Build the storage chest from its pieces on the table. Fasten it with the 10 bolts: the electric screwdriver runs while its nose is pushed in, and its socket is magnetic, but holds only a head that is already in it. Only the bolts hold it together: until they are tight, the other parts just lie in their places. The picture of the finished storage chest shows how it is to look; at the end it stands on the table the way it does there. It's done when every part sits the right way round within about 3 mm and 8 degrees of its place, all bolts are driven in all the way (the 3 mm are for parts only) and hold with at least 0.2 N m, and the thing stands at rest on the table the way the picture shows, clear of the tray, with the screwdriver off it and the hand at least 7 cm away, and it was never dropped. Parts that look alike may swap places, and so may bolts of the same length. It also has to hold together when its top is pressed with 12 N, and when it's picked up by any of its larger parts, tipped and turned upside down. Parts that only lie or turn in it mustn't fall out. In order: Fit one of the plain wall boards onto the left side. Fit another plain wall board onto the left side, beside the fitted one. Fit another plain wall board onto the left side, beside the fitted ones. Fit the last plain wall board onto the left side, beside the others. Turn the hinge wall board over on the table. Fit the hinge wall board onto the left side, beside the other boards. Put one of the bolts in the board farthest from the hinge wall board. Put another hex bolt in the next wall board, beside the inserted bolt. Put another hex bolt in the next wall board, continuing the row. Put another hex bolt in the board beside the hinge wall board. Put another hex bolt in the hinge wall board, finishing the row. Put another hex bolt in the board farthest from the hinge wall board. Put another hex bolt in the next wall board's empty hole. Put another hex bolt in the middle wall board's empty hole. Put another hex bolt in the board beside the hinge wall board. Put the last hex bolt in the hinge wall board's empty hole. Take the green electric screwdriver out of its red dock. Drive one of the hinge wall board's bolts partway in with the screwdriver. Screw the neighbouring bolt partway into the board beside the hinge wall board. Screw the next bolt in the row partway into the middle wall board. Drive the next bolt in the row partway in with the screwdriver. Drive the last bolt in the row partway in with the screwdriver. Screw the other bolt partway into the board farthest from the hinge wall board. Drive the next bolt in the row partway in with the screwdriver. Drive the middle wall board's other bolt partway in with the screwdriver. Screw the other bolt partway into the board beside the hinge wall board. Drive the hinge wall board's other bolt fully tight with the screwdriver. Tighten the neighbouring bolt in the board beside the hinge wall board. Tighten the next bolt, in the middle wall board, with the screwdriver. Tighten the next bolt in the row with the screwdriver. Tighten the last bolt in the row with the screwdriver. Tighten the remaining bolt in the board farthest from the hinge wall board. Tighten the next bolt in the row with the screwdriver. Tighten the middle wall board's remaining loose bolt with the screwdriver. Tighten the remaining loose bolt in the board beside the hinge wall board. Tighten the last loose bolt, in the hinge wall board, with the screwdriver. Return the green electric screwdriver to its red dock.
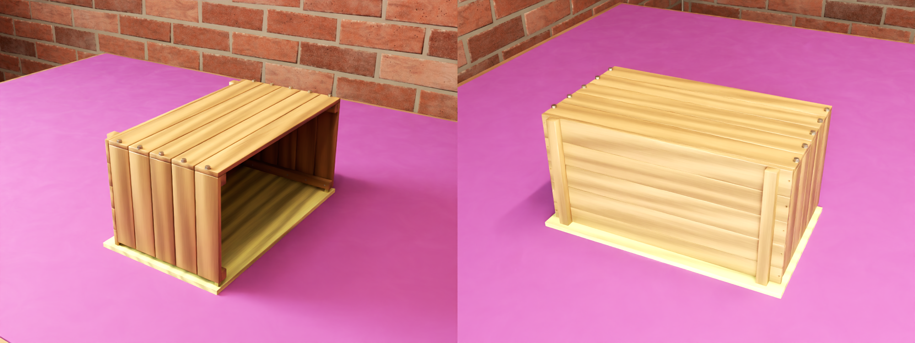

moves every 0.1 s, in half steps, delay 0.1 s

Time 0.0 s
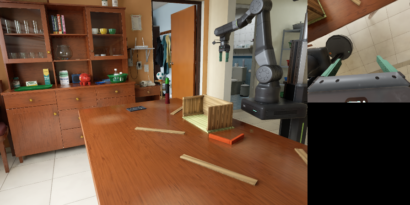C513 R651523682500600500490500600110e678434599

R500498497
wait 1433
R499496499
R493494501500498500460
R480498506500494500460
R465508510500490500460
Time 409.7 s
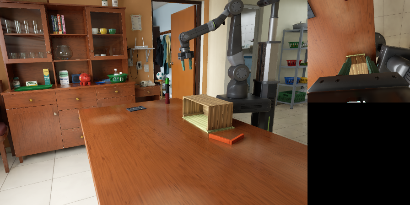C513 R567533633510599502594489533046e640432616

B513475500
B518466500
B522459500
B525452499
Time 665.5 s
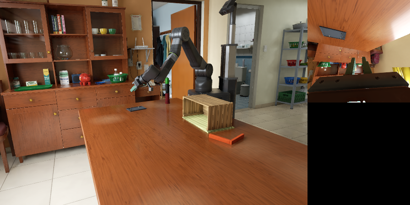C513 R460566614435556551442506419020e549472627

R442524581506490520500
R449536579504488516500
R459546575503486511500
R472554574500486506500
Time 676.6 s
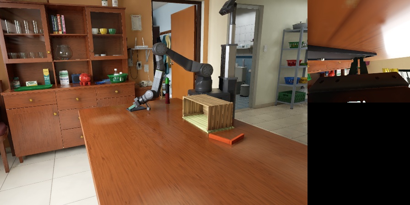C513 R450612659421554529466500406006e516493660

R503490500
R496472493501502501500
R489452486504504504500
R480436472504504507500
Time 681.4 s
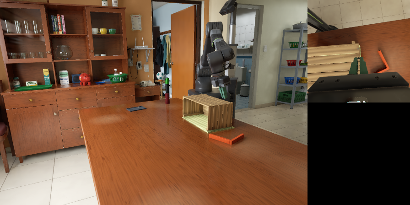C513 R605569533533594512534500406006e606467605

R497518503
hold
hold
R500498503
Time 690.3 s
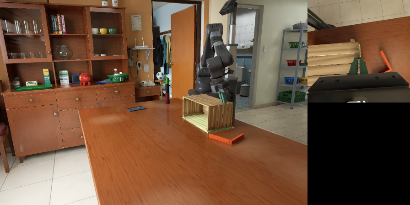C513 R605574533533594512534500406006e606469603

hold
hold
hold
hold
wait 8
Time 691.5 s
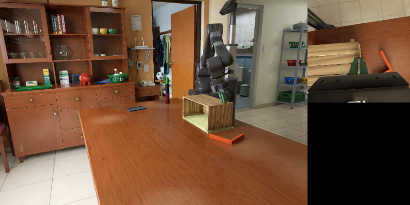C513 R605574533533594512534500406006e606469603

hold
hold
hold
hold
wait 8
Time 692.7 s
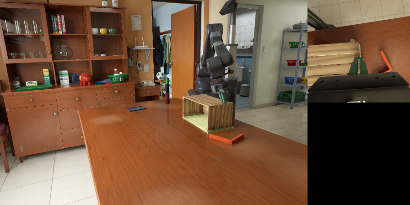C513 R605574533533594512534500406006e606469603

hold
R499500501
R499496501
R500490503
R500486503
R500488503
hold
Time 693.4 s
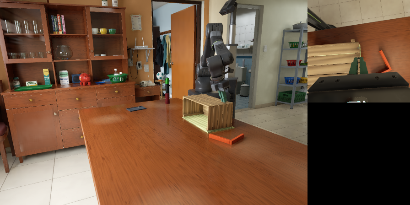C513 R605571533533594512534500406006e606468604

hold
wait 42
R499500501
R501504501
R501506501
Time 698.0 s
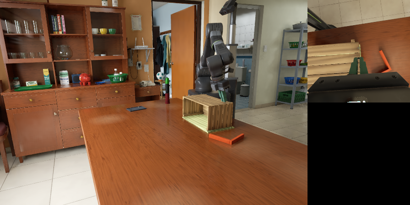C513 R605572533533594512534500406006e606468604

R501506501
R500504503
R500502503
hold
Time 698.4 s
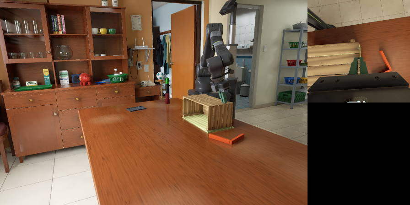C513 R605573533533594512534500406006e606469603

hold
R499500501
hold
hold
R500500503
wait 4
R500500503
hold
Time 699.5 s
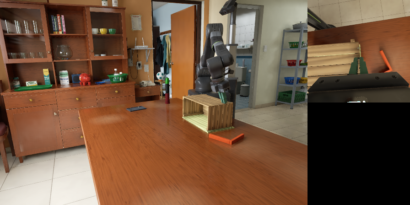C513 R605574533533594512534500406006e606469603

hold
hold
hold
hold
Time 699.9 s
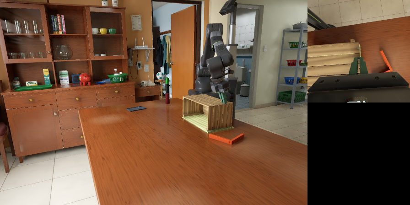C513 R605574533533594512534500406006e606469603

hold
hold
hold
hold
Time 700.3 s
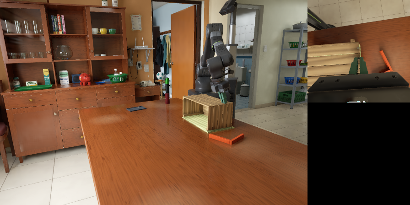C513 R605574533533594512534500406006e606469603

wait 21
R499500501
hold
hold
R501500501
hold
R500500503
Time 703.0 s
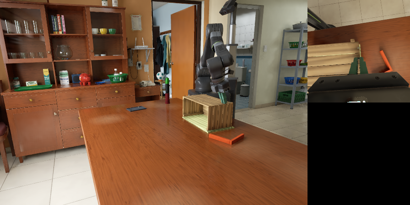C513 R605574533533594512534500406006e606469603

hold
hold
hold
hold
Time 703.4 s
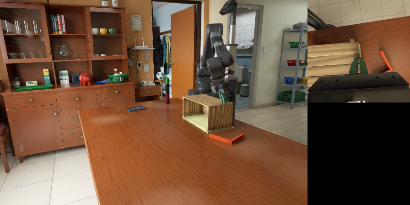C513 R605574533533594512534500406006e606469603

hold
hold
hold
hold
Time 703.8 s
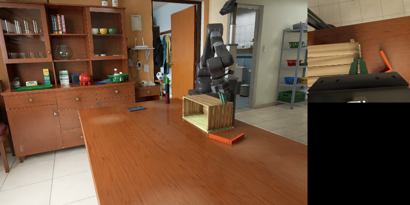C513 R605574533533594512534500406006e606469603

hold
hold
hold
hold
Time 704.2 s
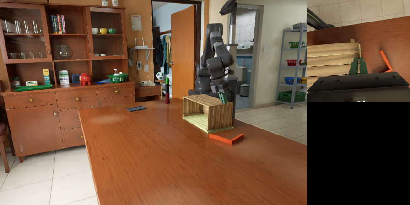C513 R605574533533594512534500406006e606469603

hold
hold
hold
hold
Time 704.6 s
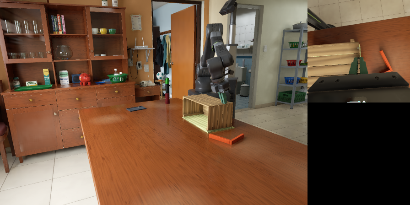C513 R605574533533594512534500406006e606469603

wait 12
R499500501
R499500501500500500514
hold
hold
hold
hold
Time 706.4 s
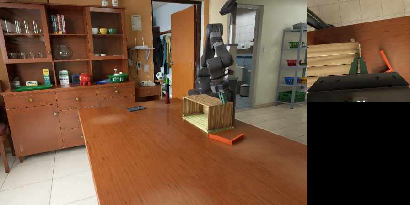C513 R605574533533594512534500406020e606469603

hold
hold
hold
hold
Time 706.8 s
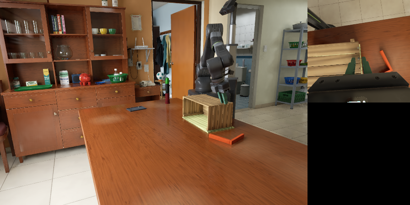C513 R605574533533594512534500406020e606469603

hold
hold
hold
hold
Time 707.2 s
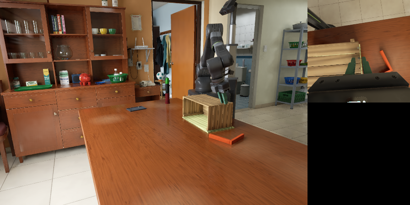C513 R605574533533594512534500406020e606469603

hold
hold
hold
hold
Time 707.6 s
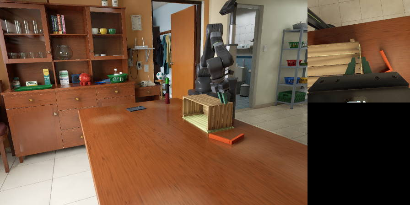C513 R605574533533594512534500406020e606469603

hold
hold
hold
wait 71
R500494503
